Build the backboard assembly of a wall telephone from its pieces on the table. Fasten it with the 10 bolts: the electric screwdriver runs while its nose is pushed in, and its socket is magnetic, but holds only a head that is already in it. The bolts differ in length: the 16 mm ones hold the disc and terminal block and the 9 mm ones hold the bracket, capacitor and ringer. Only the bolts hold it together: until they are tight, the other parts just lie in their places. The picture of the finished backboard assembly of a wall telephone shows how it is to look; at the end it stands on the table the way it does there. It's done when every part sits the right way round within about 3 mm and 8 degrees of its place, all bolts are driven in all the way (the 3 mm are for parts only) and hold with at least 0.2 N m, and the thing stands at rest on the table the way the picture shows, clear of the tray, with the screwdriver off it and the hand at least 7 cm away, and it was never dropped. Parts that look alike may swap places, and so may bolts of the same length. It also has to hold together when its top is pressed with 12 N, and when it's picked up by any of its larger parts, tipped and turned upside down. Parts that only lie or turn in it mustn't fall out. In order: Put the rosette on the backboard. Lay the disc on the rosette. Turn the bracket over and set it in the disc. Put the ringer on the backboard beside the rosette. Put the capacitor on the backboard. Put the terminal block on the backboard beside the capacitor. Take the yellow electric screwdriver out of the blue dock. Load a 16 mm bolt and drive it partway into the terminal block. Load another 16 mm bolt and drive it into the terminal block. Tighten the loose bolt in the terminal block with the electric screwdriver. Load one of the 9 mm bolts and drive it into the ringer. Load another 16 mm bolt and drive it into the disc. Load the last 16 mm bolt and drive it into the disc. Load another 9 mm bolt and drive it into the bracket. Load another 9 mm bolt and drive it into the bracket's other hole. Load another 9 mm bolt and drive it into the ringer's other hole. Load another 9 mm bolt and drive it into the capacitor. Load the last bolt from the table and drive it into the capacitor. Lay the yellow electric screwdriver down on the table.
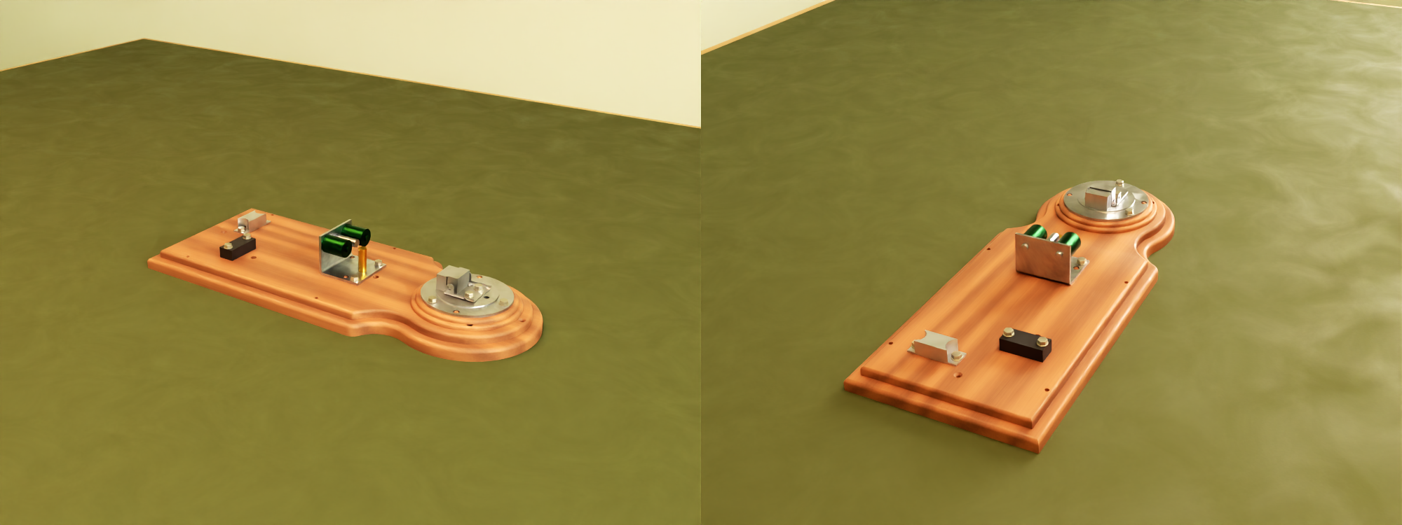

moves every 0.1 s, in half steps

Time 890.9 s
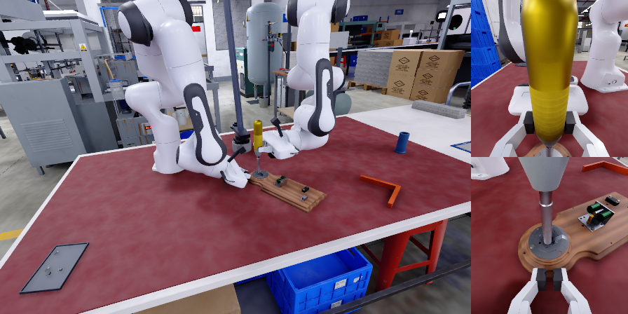C526 R506621457585547524527500404008e443482453 L514593460404499473473500596034e575478505

hold
L500498500
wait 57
L500500500
L500502500
L500502500
L500502500
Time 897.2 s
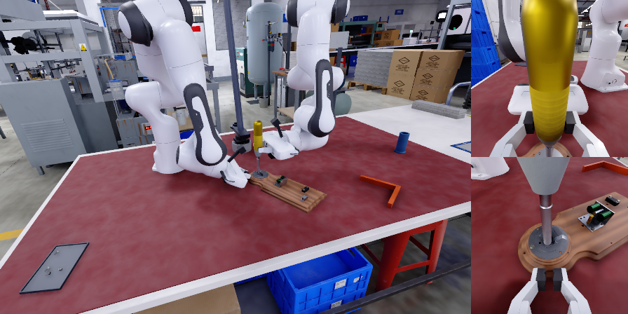C526 R506621457585547524527500404008e443482453 L514593460404499473473500596034e574478505

L500502500
hold
L500504500
hold
L500504500
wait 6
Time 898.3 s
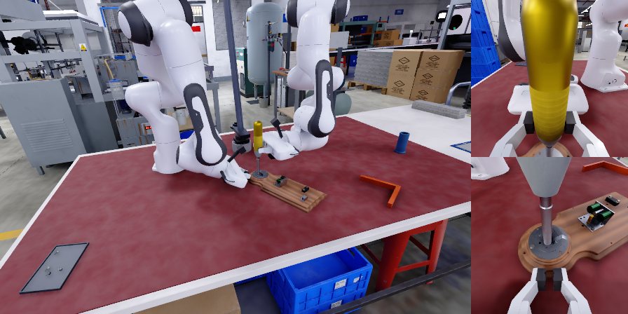C526 R506621457585547524527500404008e443482453 L514594460404499473473500596034e574478504

hold
hold
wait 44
L500504500
hold
L500506502
